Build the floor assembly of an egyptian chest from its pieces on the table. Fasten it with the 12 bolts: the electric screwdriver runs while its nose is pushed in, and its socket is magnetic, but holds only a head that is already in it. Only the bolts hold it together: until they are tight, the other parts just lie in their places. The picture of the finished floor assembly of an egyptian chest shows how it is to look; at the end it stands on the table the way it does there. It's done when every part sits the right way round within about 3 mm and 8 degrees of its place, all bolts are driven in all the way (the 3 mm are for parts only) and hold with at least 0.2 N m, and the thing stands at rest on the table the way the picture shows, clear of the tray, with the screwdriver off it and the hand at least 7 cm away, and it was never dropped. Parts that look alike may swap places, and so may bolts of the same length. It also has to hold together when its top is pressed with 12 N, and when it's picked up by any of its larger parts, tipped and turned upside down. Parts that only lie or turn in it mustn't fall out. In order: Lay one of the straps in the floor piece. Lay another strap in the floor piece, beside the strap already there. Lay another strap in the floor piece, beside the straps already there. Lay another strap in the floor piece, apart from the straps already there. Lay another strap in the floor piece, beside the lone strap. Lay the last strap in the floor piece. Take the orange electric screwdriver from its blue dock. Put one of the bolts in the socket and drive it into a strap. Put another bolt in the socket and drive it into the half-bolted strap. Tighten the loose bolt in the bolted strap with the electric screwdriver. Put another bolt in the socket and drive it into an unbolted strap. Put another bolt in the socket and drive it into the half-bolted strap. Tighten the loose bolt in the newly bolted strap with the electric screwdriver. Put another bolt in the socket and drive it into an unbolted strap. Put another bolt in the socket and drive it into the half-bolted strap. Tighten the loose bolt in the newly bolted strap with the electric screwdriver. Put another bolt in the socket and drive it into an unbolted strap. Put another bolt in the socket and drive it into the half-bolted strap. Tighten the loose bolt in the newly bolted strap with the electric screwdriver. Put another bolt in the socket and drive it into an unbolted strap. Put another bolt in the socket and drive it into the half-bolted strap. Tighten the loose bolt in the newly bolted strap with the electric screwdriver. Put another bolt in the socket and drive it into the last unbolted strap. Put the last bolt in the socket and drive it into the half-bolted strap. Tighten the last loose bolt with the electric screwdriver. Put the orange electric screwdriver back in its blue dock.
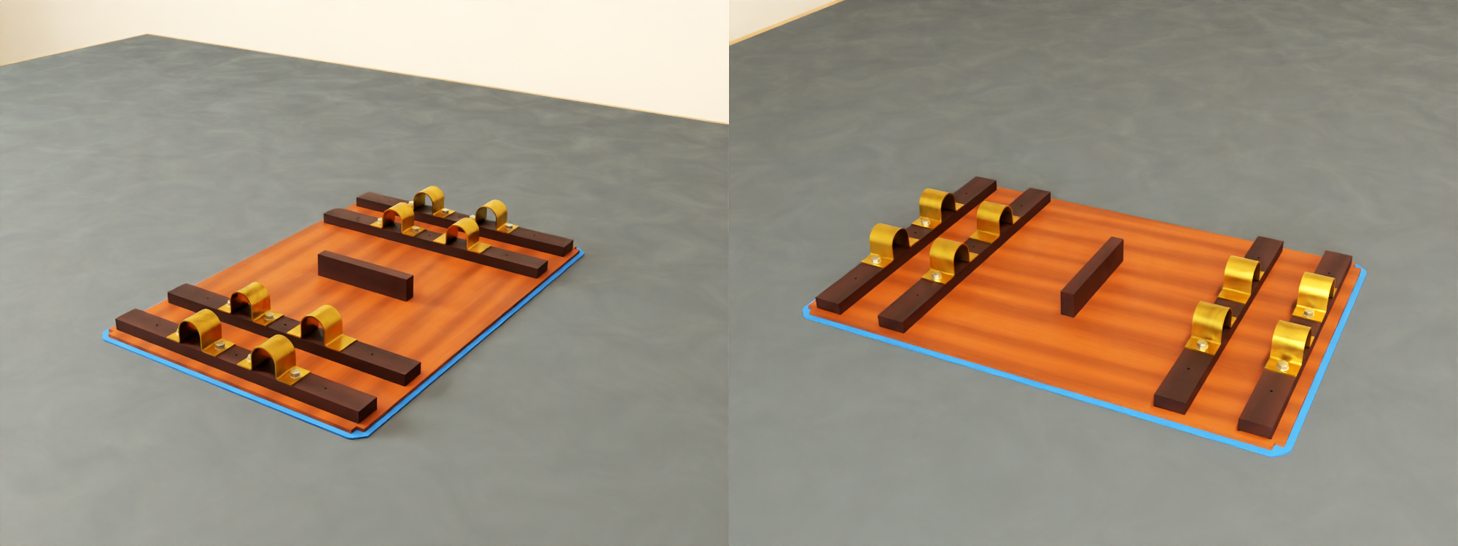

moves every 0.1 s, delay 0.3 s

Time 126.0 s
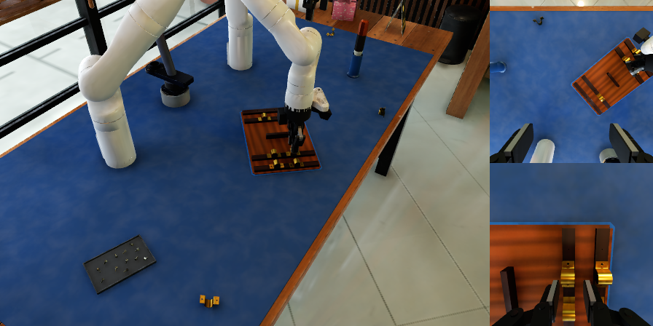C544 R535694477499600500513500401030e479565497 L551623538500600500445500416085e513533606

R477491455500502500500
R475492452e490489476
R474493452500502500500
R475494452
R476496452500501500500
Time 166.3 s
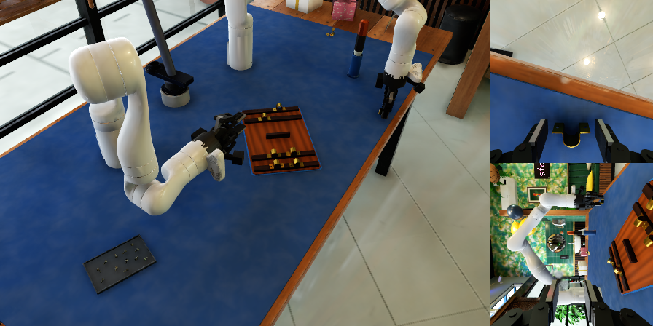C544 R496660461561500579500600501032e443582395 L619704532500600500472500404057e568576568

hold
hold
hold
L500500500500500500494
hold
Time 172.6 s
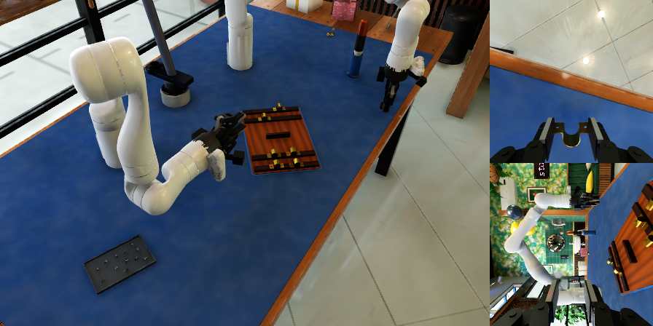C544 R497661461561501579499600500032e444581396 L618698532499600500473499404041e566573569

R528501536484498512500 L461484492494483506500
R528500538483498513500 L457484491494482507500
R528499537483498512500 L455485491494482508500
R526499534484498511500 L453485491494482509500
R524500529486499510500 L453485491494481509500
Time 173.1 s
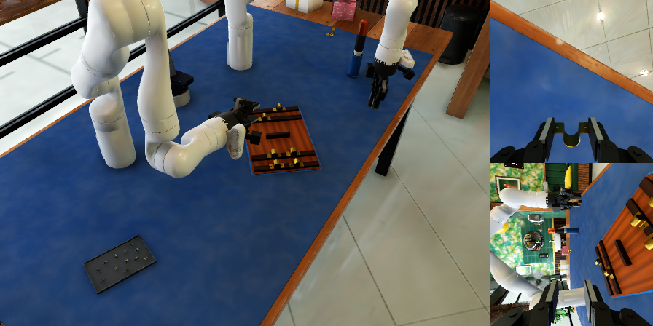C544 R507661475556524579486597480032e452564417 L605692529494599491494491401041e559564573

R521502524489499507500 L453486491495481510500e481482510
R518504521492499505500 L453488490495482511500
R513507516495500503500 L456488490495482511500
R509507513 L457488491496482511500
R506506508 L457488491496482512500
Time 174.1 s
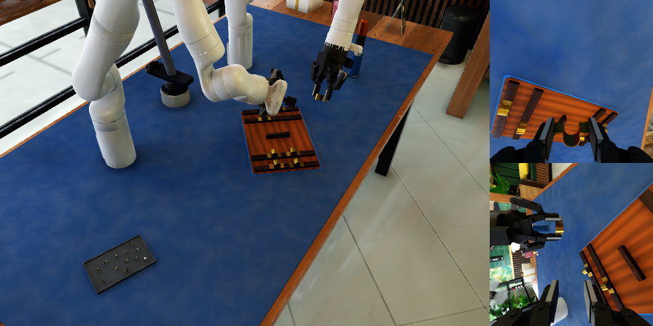C544 R525664498545557569469582452032e455548450 L557679518476590464562486423041e541547584

L468491487498491509500
L474490488498494506500
L482490489499496503500
L489491490
L495493492500500501500
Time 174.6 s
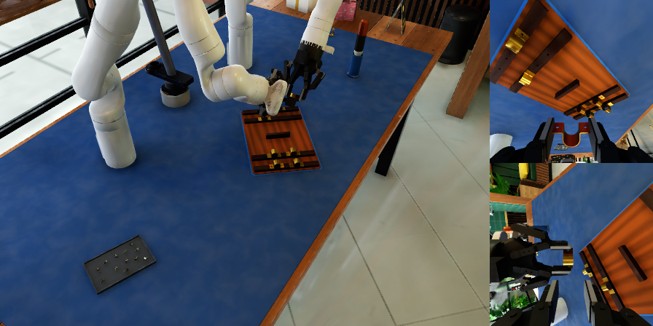C544 R525665498545557569469582453032e455548450 L536674512469583453581497442041e536543587

L497496495
hold
hold
L500500500
hold
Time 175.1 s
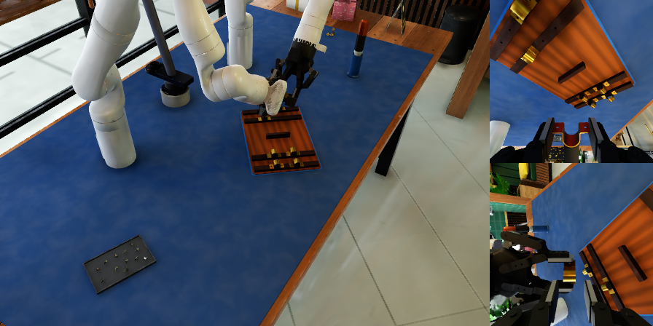C544 R525665498545557569469582453032e455548450 L531670508468581451583500445041e532542587

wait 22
R501501502
R502502504
R504505507500499501500
R506506508
R506506509
R505505509
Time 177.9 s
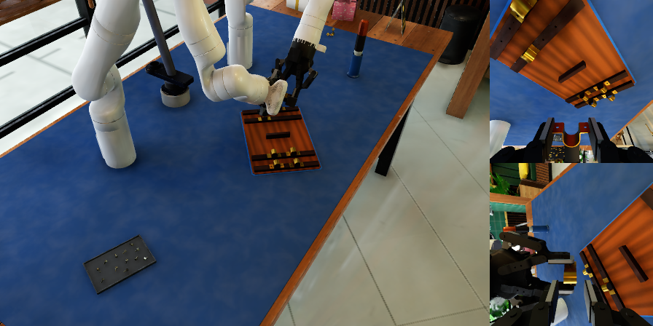C544 R525665499545557569469582453032e456548450 L531670507468581451583500445041e532542586

R504504505
R502503503
R501501502
hold
R500500500
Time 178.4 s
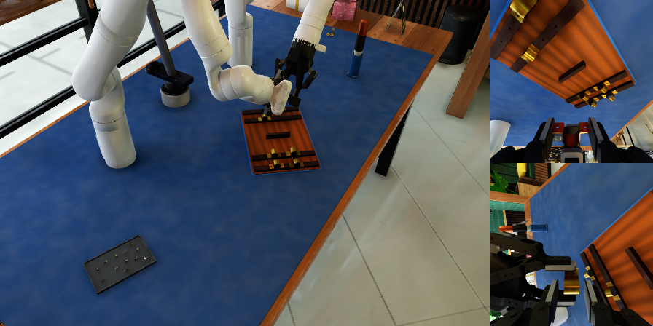C544 R528668503544557569468582452032e460551451 L531670507468581451583500445041e532542586

R500500500500500500481
hold
hold
hold
hold
hold
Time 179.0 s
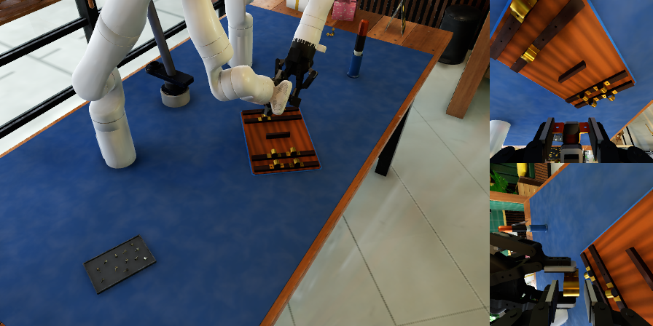C544 R528668503544557569468582452029e460551451 L531670507468581451583500445041e532542586

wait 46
L500500500500500500519
hold
hold
hold
hold
hold
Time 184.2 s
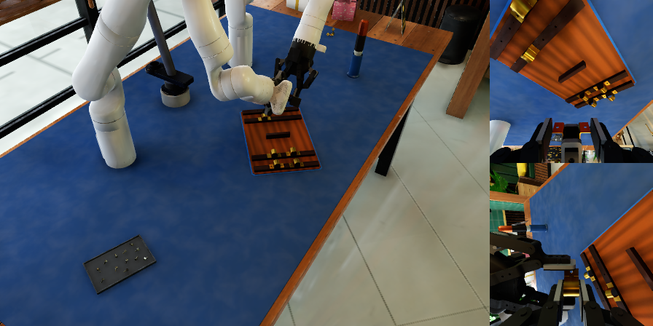C544 R528668503544557569468582452018e460551451 L531670507468581451583500445058e532542586

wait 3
L501498501
L502496503
R499499498 L504492506500499500500
R498497497 L506490511501498500474
R497496495499500500500 L509488518502496501500
R494497496497499500500 L512489526504494503500
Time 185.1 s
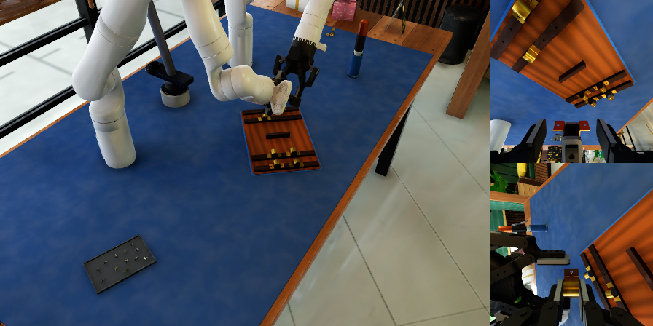C544 R528668503544557569468582452018e460551451 L531669508468581451583500445060e532541587

R493499499493497501500 L515492533506490504500
R492501505490495501500 L516496539509487505500
R492506512486493502500 L517499545510485506500
R491512516483492502500 L518501548510483506500
R492513520481491502500 L519502549511482506500
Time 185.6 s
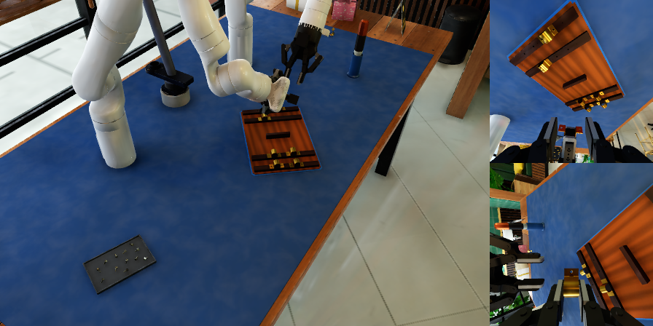C544 R526667502542562566469579446018e457548453 L537664521470583453589507456034e526538595

R493513520480491502500 L518502548511483506500
R494512520482492503500 L519503548511482505500
R494512519484492503500 L519505548510482505500
R495511518485491503500 L519505549510482505500
R496511517485491504500 L519504549510482505500
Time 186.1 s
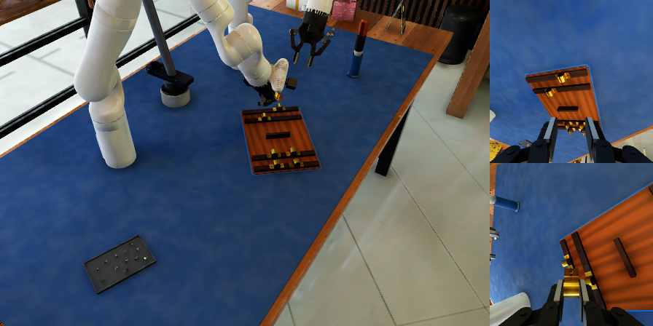C544 R521673511531581550478557421018e453543468 L546664546475588460597522488034e521535602

R495513517485491505500 L518504549510481504500
R494515518485490505500 L518506549510481504500
R493517520484488506500 L519506549510481504500
R493517522483488507500 L520505549510481503500e508502499
R492519522483488508500 L520506549509481502500
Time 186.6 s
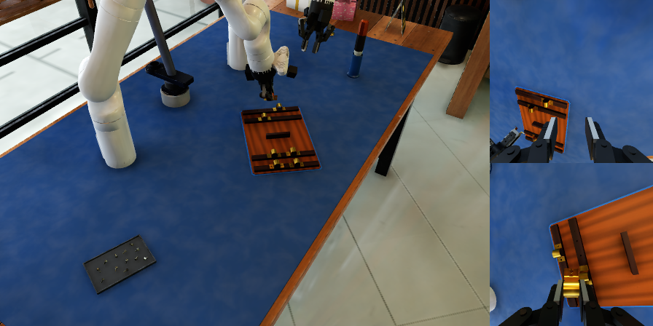C544 R519679520518593531489533406018e453544487 L555666572480592467592529525034e520534606

R493520520484489508500 L519508548509481502500
R495522515488491507500 L520510549509480503500
R496521512492493505500 L521509549508480502500
R498518506495496503500 L520509549508480501500
R498514504498498501500 L520508548508481501500
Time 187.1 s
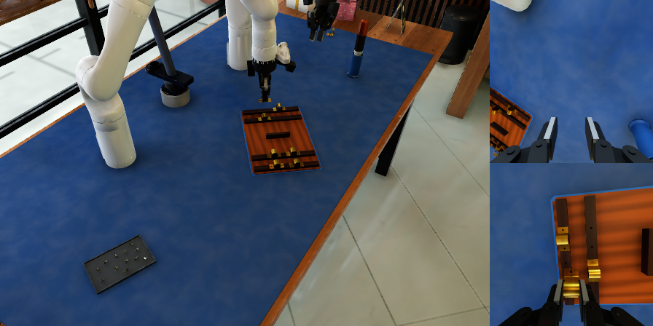C544 R515688531503600506507506400018e457553512 L565670598484596475575528560034e524535607

R499509501 L520509548508480501500
R499505500 L520508549507480501500
R500502500 L518509548507480500500e525511502
L518509547507480500500
L519510547507480499500
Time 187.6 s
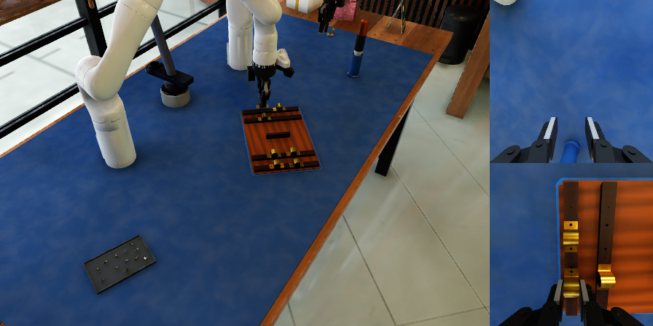C544 R514696534499600500513500401018e461560521 L575674623489598483547520586034e535539609

L519509549507480499500
L519509548506480499500
L520509547506480498500
L519510545505480498500
L518511543505481498500
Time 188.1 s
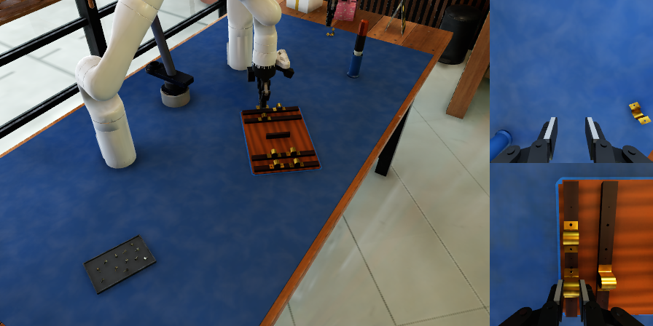C544 R514696533499600500512500401018e462560521 L585679649494599492513509599034e549546613

L515513539504484498500
L513514532504487497500
L509514523503491498500e516514507
L506513514502495499500
L503510507501497499500
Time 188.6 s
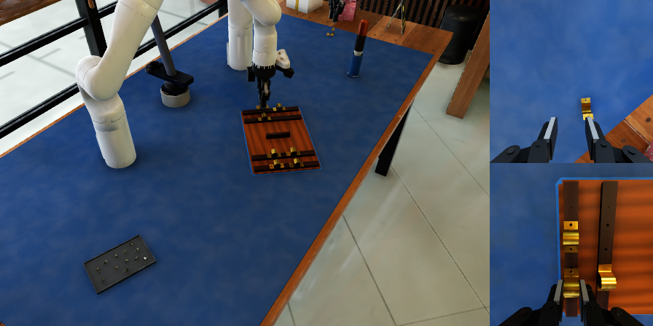C544 R514696533499600500512500401018e461560521 L594685672498600499479501598034e562555620

L501507503
hold
hold
hold
hold
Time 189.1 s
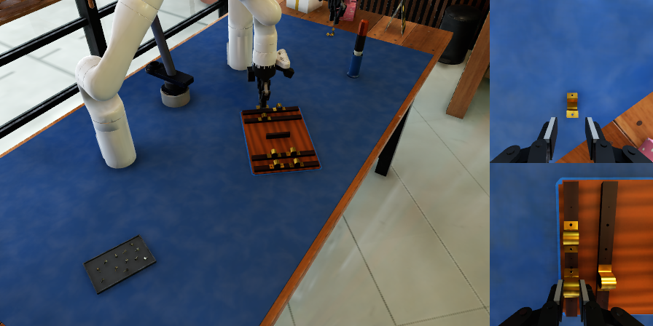C544 R514696533499600500512500401018e462560521 L596690677500600501472499596034e567560623

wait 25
R500501500 L500503500
R500502500 L500506501
R499505500 L499511501
R499507500500499500500 L499513501
R499507500 L499515501
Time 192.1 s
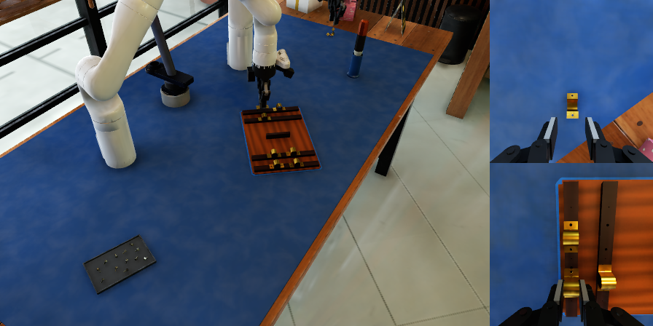C544 R514696533499600500512500401018e462560521 L596691677500600501472499596034e567560623

R500506500 L500514501
R500504500500500499500 L500511500
R499503500 L500507500
R499501500 L500504500
hold
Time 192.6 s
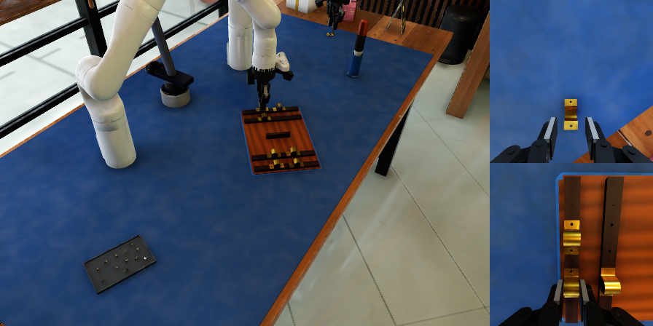C544 R514699534499600500513500401018e463561521 L596697678500600501472499596034e570563626

L500500500
L500499501500500500479
hold
L500500500
hold
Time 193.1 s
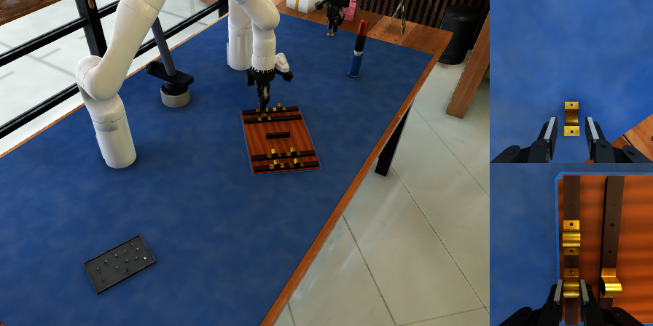C544 R514700533500600500513500401018e463561522 L596700677500600501472499596034e571564626

hold
L500500500499500500495
hold
hold
hold
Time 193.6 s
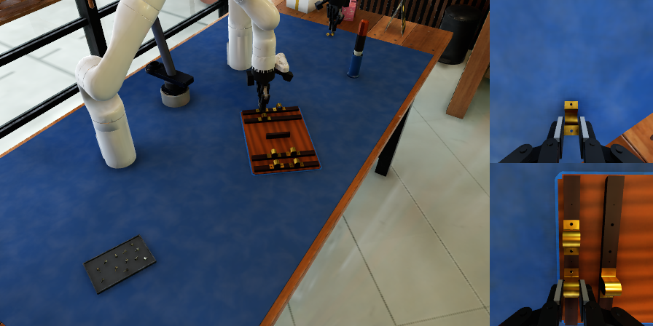C544 R514700533500600500513500401018e463561522 L596699678500600501472499596017e571564626

L500498500
L500495500
L500489500
L500486500
L501487501
L501491500
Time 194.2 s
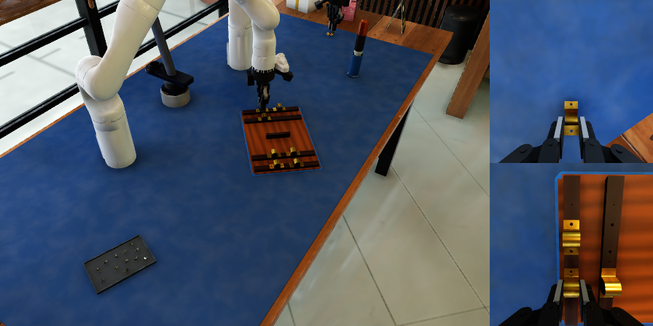C544 R514700533500600500513500401018e463561522 L596698678500600500472500596017e570564627

L500495500
hold
hold
hold
hold
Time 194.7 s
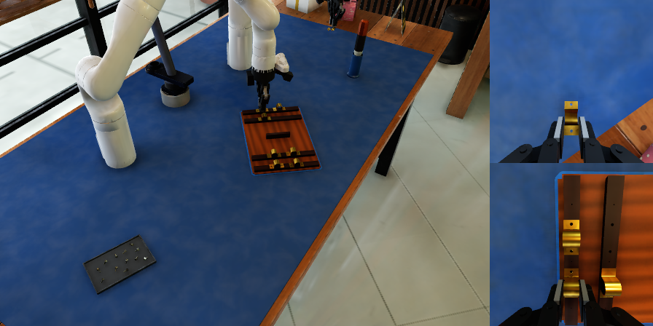C544 R514700533500600500513500401018e463561522 L596693678500600500472500596017e568561625

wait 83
R500501500500500500515 L500500499
L498499495499501501500
L496497490498501502500
L493495482496502502500
L489493473493504503500
R501498500 L486491464491506505500e494494493
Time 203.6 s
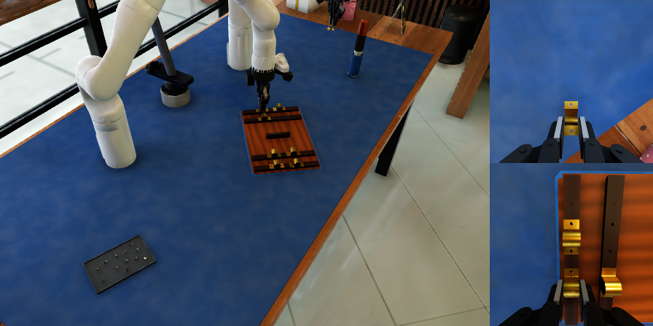C544 R514700533500600500513500401020e463561522 L595693677499600500472500596017e568561625

R501497500 L484490458489506506500
R501493500 L481491455488506506500
R501489499 L480491455487506506500
R501485498502500501500e495492493 L479491453487507506500
R502484495505500501500 L479490453487507505500
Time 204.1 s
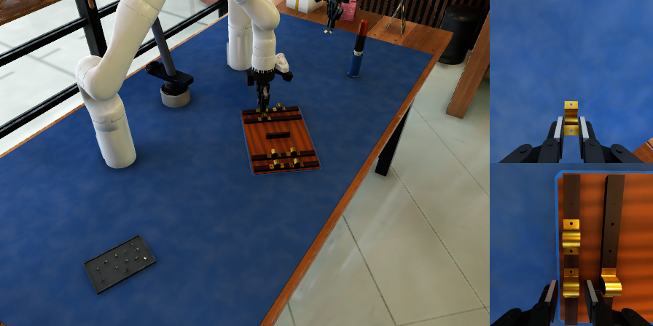C544 R514700533500600500513500401033e463561521 L590689662492599487479511597017e565558622

R504485491508500502500 L479491453487506505500
R504487489511499503500 L480491454486506505500e497498497
R506489486514499503500 L481492454486506504500
R507490483517499503500 L481493455486506504500
R506491481519499504500 L481494454486505504500
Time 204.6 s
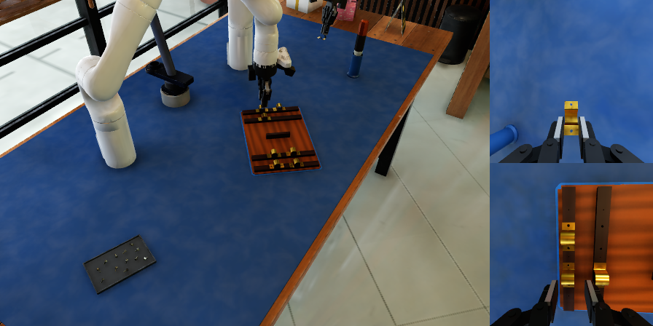C544 R515693531498600506513506401033e462557515 L579684637481593467489531594017e560554620

R507490480520499504500 L480493455486505504500
R508490478522499504500 L479493454486505503500
R509490477524499505500 L479492453485505503500
R511489475525499505500 L480492453485505503500e505504496
R512489475526499505500 L481492453485504502500
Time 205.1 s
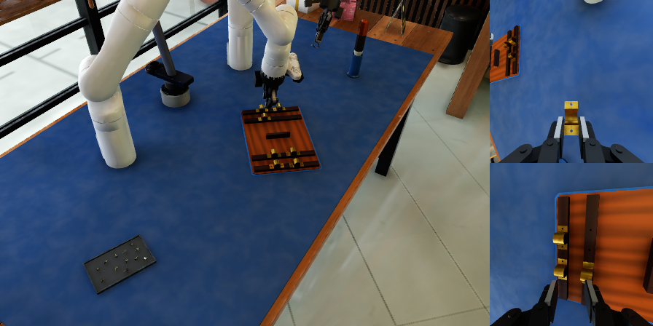C544 R518687523492594534514535407033e470555490 L569680613470580449496553585017e560553620

R513488472527500505500 L481493453486504502500
R512488472527500505500 L480493454486504502500
R512488473527499504500 L479494454485503502500
R511488475527499504500e519555450 L480495455485503502500
R510489474527499505500 L480496455485503502500
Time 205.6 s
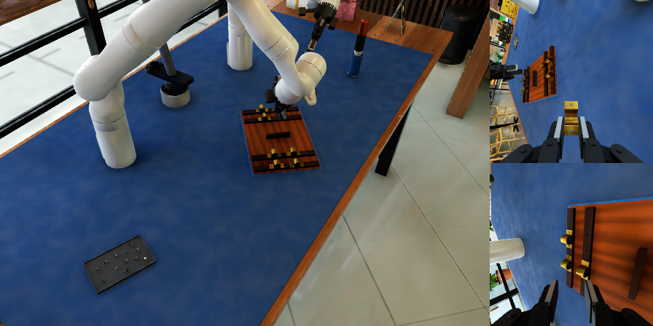C544 R524681510484570569511571431033e482568458 L559676588462564433500573569017e562555618

R510489475526500505500 L479495454485503501500
R509490477525500504500 L480496453485502501500e521521491
R508490481523500504500 L480497452485501501500
R505492488519500503500 L480498453485501502500
R502494497514500502500 L480498454485501501500
